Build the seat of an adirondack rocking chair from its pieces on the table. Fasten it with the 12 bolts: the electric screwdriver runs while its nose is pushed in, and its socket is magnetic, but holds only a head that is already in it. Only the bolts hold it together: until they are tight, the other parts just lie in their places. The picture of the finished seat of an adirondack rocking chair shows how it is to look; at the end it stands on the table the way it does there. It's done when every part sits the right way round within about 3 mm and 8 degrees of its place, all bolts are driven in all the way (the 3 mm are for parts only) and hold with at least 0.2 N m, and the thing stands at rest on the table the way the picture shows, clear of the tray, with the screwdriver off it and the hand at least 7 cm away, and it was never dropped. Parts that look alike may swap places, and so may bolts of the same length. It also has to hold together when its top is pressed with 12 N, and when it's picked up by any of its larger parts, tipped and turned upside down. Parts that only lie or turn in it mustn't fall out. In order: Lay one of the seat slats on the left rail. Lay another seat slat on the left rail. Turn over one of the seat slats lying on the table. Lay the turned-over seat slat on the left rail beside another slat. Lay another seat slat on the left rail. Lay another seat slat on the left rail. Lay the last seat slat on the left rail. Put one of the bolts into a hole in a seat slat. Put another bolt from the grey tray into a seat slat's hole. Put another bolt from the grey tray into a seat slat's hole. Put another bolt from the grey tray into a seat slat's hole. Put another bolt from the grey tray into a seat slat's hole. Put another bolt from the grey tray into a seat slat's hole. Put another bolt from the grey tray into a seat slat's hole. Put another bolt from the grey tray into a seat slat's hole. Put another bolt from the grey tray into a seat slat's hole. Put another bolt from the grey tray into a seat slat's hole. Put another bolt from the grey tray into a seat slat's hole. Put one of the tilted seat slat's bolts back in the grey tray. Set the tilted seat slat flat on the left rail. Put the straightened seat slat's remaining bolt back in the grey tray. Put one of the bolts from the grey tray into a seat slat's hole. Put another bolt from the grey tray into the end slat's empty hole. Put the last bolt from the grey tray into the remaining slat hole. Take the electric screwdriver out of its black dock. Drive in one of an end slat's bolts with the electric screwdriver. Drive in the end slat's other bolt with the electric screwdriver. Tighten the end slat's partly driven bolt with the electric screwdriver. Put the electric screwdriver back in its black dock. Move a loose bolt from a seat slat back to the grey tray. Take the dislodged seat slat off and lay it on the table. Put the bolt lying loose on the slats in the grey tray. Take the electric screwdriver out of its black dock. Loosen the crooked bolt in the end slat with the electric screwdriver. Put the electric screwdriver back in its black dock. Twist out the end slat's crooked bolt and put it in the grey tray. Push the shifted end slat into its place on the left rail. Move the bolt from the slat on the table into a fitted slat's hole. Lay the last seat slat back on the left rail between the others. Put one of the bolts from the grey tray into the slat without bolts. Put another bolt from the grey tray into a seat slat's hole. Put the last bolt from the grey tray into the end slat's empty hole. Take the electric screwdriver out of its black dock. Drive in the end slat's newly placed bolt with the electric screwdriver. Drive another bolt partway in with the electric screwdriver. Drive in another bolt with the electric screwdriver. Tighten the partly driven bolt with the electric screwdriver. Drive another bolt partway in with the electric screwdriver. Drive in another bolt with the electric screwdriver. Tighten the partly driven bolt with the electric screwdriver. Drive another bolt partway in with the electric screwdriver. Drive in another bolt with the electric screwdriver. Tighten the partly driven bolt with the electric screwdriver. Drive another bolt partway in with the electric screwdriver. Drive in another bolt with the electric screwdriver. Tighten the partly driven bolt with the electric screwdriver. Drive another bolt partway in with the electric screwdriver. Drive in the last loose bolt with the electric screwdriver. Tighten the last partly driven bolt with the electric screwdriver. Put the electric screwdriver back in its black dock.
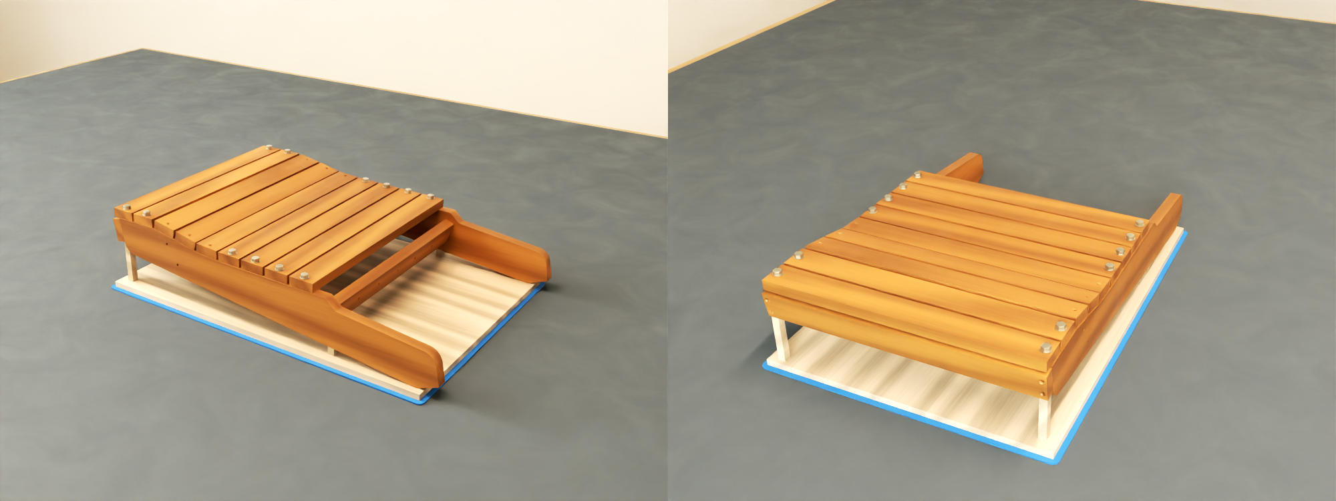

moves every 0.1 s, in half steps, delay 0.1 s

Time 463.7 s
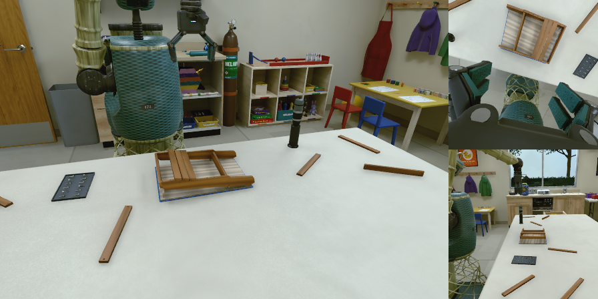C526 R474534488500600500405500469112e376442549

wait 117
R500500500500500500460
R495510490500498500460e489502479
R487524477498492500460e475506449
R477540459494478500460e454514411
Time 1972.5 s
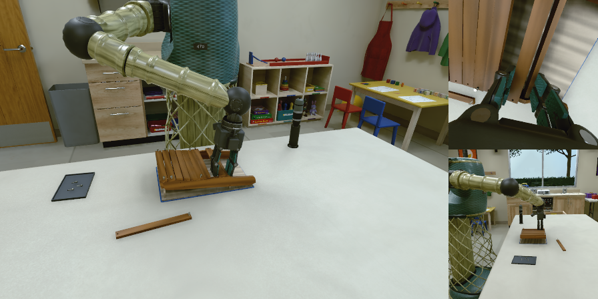C526 R500614450483598495594518528039e398517471

hold
hold
hold
hold
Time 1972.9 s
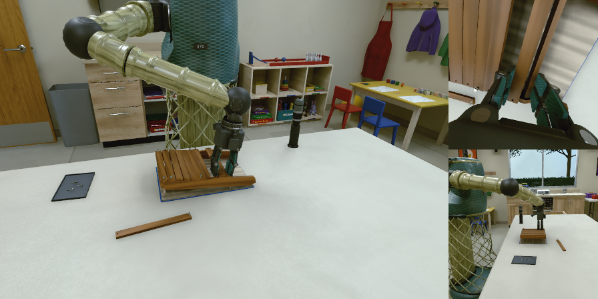C526 R500614450482598495594518528039e398517471

hold
hold
hold
hold
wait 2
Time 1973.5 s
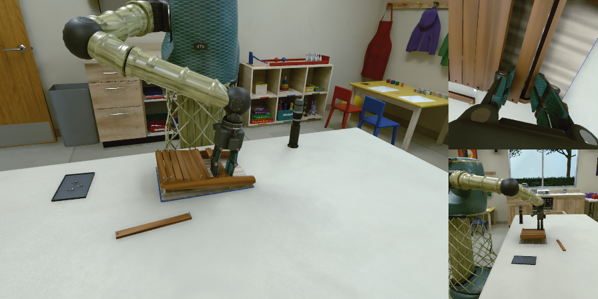C526 R500614450483598495594518528039e398517471

hold
hold
hold
R500502500
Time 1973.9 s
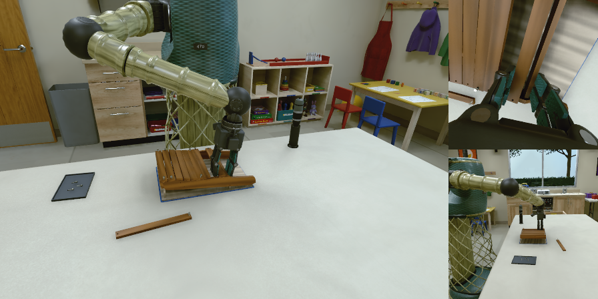C526 R500614450483598495594518528039e398517471

R498502500498500504500
R498502500498500506500
R498504500498500508500
hold
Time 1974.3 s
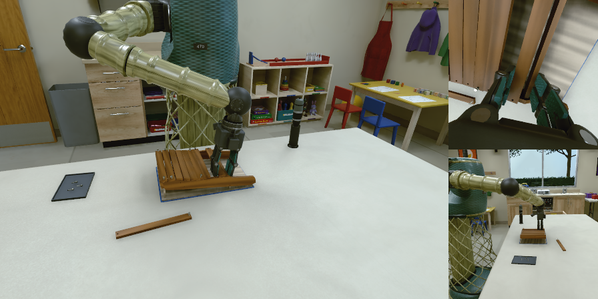C526 R500614450481598494594519528039e398517471

R498504500498500506500
hold
hold
hold
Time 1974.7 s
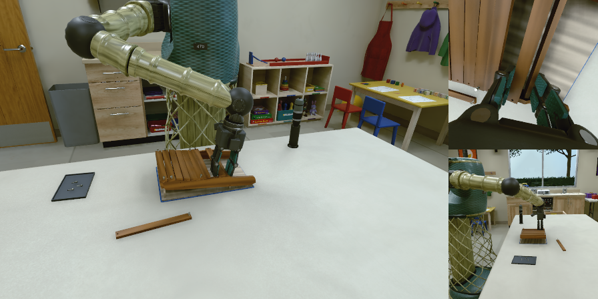C526 R500614450480598494594521528039e400516471

hold
hold
hold
hold
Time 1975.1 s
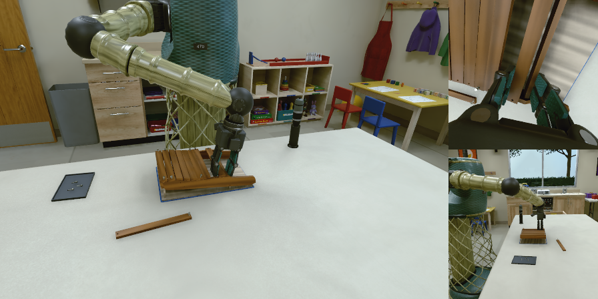C526 R500614450479598494594522528039e400516471

hold
hold
hold
hold
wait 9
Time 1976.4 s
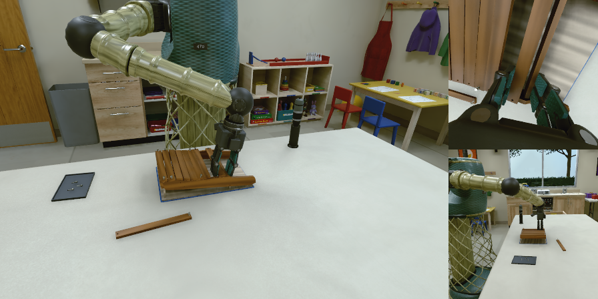C526 R500614450479598494594522528039e400516471

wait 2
R498502500
R498502500502500498500
R498500500502500496500
R498500500502500494500
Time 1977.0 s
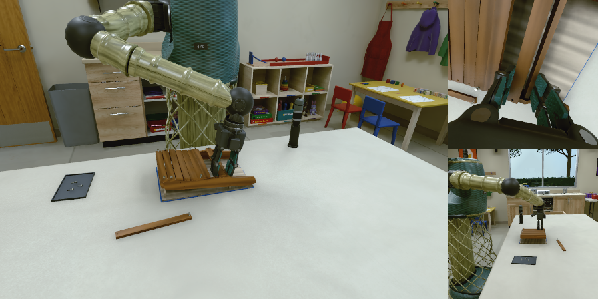C526 R500614450480598494594521528039e399516471

R498500500502500494500
R498500500502500494500
R500498500502500496500
hold
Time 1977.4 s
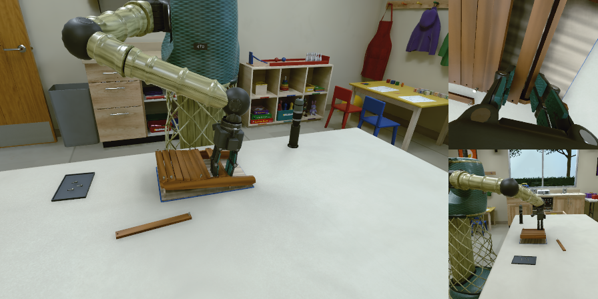C526 R499614449484599495594517528039e396517471

R500498500
hold
hold
hold
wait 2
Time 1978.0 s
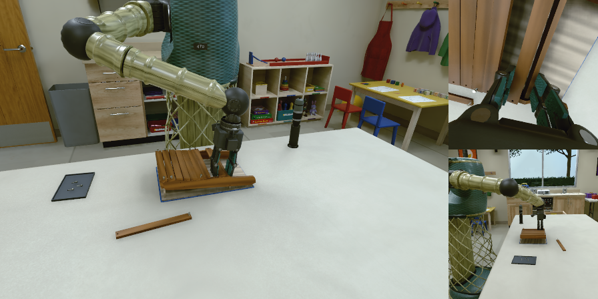C526 R499614449485599496595516528038e396517471

hold
hold
hold
hold
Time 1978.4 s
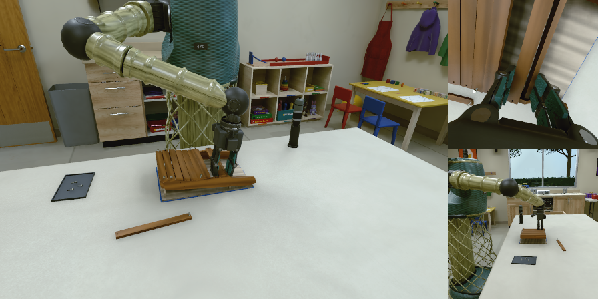C526 R499614449485599496595516528038e396517471

hold
hold
hold
hold
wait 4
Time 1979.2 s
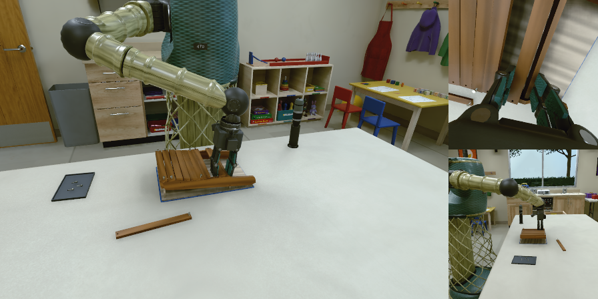C526 R499614449485599496595515528038e396517471

hold
hold
hold
hold
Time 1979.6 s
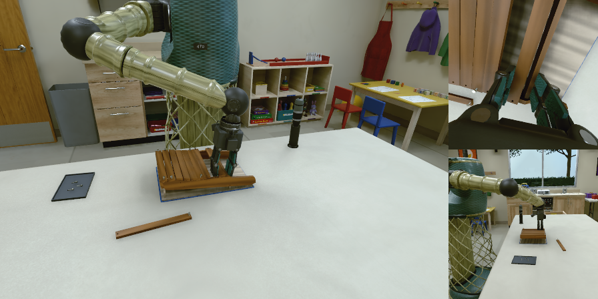C526 R499614449485599496595515528038e396517471

hold
hold
hold
hold
hold
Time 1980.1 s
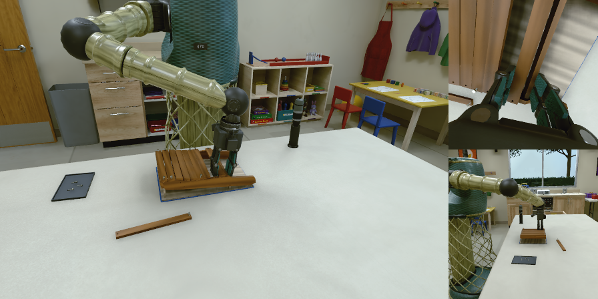C526 R499614449485599496595515528038e396517471

hold
hold
hold
hold
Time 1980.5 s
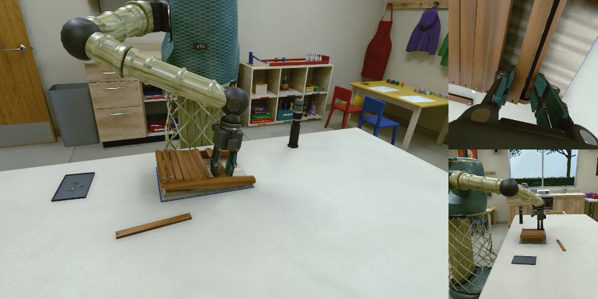C526 R499614449485599496595515528038e396517471

hold
hold
hold
hold
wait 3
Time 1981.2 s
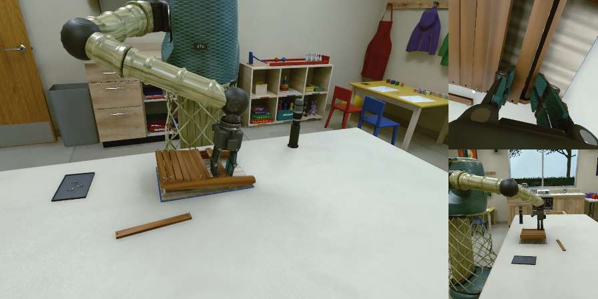C526 R499614449485599496595515528038e396517471

hold
hold
hold
hold
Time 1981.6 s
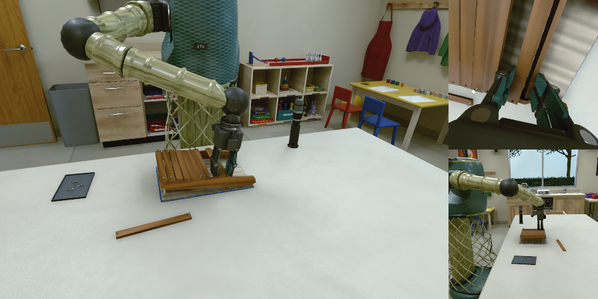C526 R499614449485599496595515528038e396517471

hold
R500498500498500504500
R502498500498500506515
R502496500498500506508
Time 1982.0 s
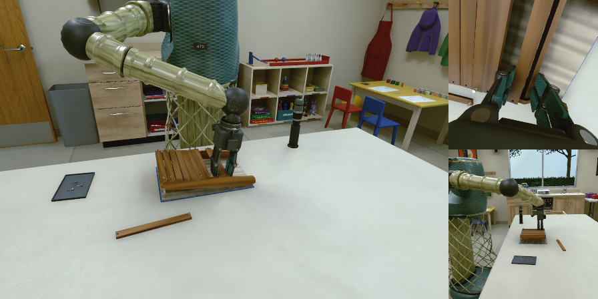C526 R499614449485599496595516528038e396517471

hold
R500500502
hold
hold
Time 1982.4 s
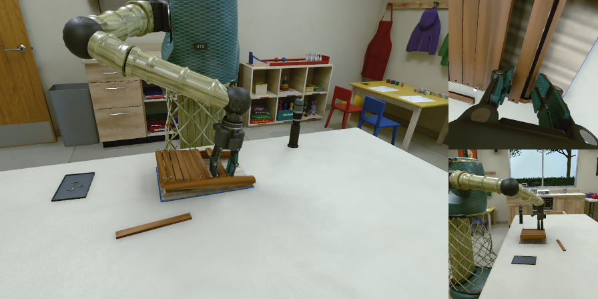C526 R500614449483598495594518528046e398517471

hold
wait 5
R502490502
R504476502500500500460
R504466500500500500460
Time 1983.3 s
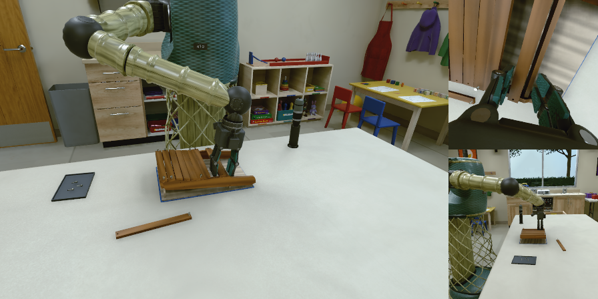C526 R500612450482598495594518528046e398516471

R500466500500500498460
R498470500501500490475
R484480493505500486500
R467490488507500482500
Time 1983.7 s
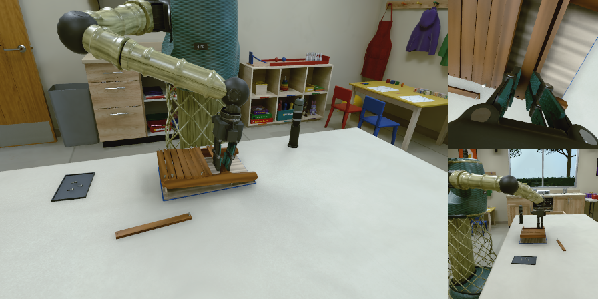C526 R499606449487599496595514528021e395513471

R461498486507500482500
R469504490503500484500
R482512493503500490500
R492512497
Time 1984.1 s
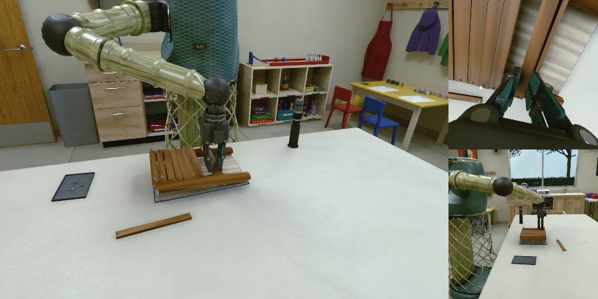C526 R493606447498600499596502528021e382515474

R496506498502498498500e490512505
hold
hold
hold
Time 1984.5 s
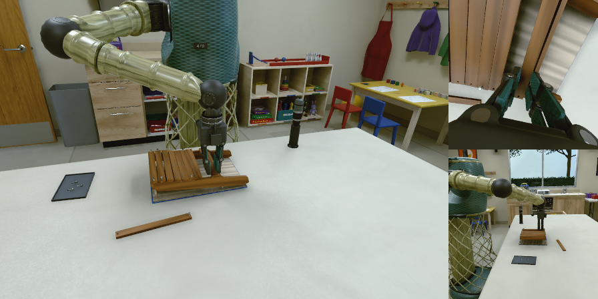C526 R492608447500600500596500529020e379517475

hold
hold
hold
hold
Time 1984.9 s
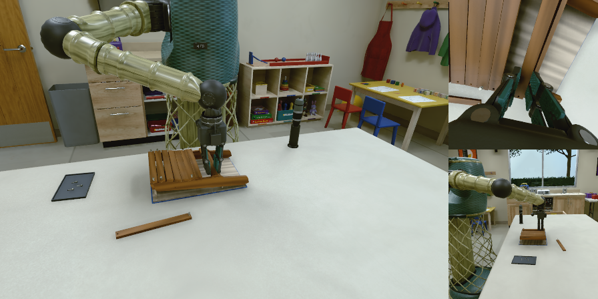C526 R491608447500600501596500529020e379517475

hold
hold
hold
hold
